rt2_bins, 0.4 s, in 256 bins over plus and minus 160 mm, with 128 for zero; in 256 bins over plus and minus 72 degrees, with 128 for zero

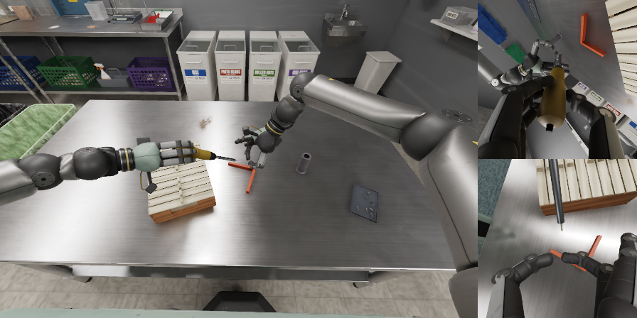R 576 -23 169, -16 49 -85, 96 29 -2, 11, tips 0 -15 129, 23 97 134, 0 13 130, -23 97 134. L 519 165 272, 48 -80 -35, 45 57 -69, 31, tips 0 20 144, 23 -14 144, 0 -28 146, -23 -17 145. Base. Camera 134 3 686, 66 1 -75, 2 -100 0

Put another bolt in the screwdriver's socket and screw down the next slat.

0 120 75 135 118 133 113 232 128 128 128 128 129 127 128 128 128 128 130 127 137 169 127 147 129 146 223 128 128 128 128 128 128 128 128 128 128 128 128 128 128 128
